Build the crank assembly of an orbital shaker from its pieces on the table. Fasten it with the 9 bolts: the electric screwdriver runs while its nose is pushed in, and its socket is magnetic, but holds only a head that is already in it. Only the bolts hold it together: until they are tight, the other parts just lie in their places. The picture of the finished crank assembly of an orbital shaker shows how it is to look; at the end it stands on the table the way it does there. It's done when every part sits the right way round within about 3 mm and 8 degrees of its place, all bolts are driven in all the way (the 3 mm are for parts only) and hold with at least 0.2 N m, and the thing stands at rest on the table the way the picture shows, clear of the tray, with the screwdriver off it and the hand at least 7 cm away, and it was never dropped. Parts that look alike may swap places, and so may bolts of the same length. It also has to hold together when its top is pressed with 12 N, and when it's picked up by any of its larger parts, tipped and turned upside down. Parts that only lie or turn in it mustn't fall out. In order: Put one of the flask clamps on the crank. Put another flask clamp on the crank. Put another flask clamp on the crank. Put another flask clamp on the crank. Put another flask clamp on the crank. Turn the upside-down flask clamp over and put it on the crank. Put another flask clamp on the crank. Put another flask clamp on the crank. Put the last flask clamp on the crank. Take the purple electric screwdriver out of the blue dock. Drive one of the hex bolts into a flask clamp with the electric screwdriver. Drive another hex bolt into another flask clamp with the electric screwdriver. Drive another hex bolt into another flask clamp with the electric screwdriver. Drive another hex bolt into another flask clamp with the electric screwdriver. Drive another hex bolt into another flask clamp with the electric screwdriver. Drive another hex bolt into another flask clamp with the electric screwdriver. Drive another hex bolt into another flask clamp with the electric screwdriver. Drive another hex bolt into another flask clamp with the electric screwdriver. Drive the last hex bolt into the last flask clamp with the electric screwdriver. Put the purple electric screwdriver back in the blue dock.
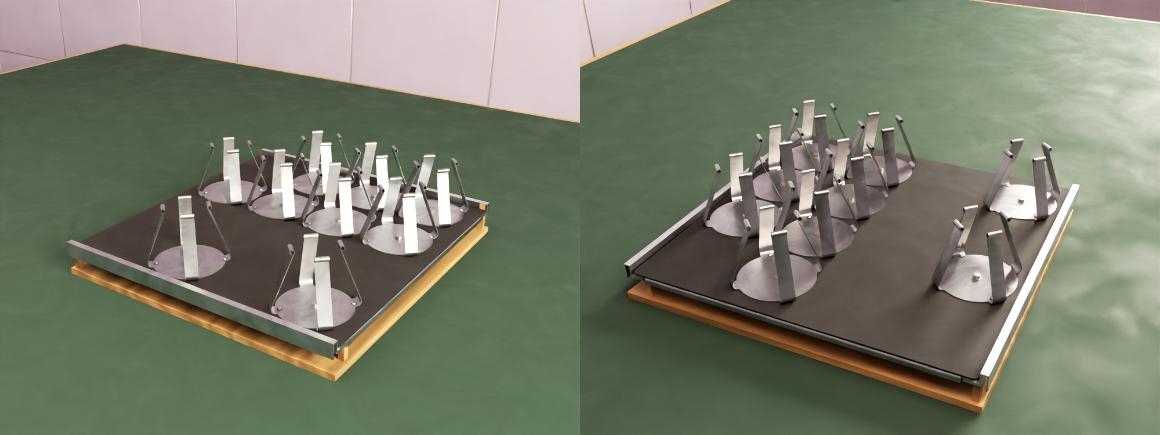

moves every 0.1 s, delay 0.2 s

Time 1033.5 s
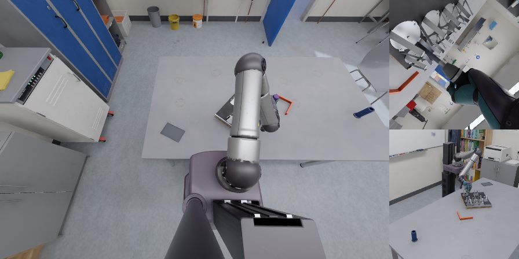C566 R628662373586510550449514585000t535565602i520539566m505537567r491533562l477532559e548581345

R501456499
R501463499
R500472500
R500484499m500508494
hold
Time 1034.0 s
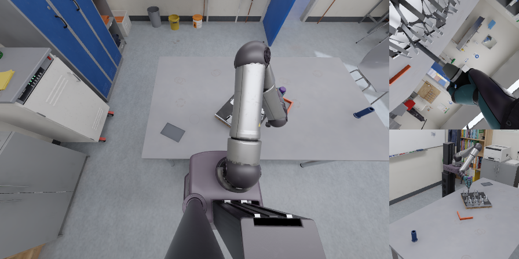C566 R628647373586510550449514585000t535565602i520539566m505537566r491533562l478532559e543569340

R500497499
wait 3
Rl500510489
Rm500509495
hold
hold
B500498500
B501493500
B502485500
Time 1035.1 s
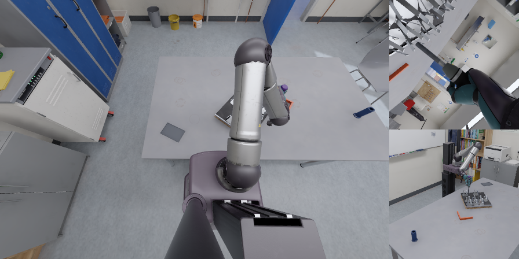C566 R628644373586510549449514585000t535565602i520539566m506537566r491533562l478532559e542565338

B502476500
B503469501
B504462501
Rm499508495 B504456501
B504450501
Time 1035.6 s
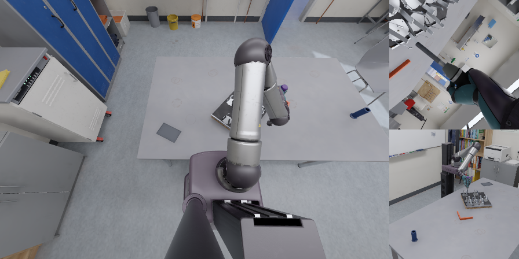C566 R628644373586510549450514585000t535565602i520539566m506537566r491533562l478532559e543565338

B505444501
B506439501
B507435501
B507432501
B507429501
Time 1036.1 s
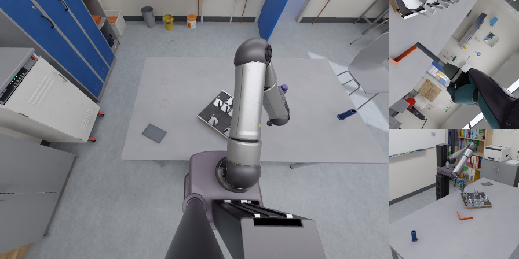C566 R628644373586510549450514585000t535565602i520539566m505537566r491533562l478532559e542565338

B507427501
B507427502
B507427502
B507427501
B507428501
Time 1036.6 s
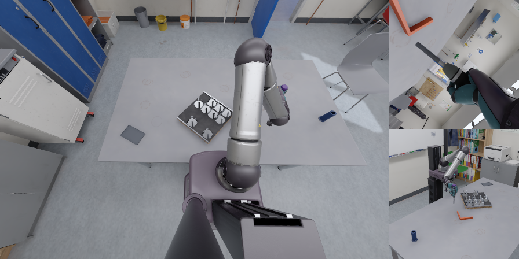C566 R628644373586510549449514585000t535565602i520539566m505537566r491533562l478532559e542565338

B507431501
B507435501
B506439501
Rm500509495 B505443501
B505448501
